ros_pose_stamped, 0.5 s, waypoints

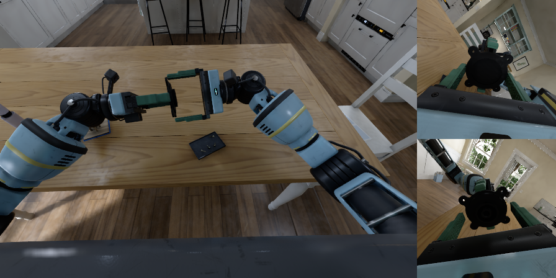R 543 80 968, -17 98 -2, 70 14 70, 102. L 538 102 968, 17 -98 1, -69 -11 71, 88. Base. Head -1 54. Camera 205 -1 1247, 59 -1 -81, -2 -100 0
right_pose: {position: {x: 0.5435, y: 0.0804, z: 0.9679}, orientation: {x: -0.219, y: -0.679, z: -0.620, w: 0.327}}
right_gripper: {position: 0.1022}
left_pose: {position: {x: 0.5384, y: 0.1024, z: 0.9678}, orientation: {x: 0.671, y: -0.209, z: 0.325, w: 0.633}}
left_gripper: {position: 0.0881}
base: {forward: 0.0000, left: 0.0000, turn_left: 0.000}
head: {pan: -0.018, tilt: 0.943}

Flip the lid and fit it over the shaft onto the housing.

right_pose: {position: {x: 0.5476, y: 0.0506, z: 0.9698}, orientation: {x: -0.219, y: -0.679, z: -0.620, w: 0.327}}
left_pose: {position: {x: 0.5385, y: 0.1034, z: 0.9690}, orientation: {x: 0.671, y: -0.209, z: 0.326, w: 0.633}}
left_gripper: {position: 0.0782}
base: {forward: 0.0001, left: 0.0002, turn_left: 0.000}
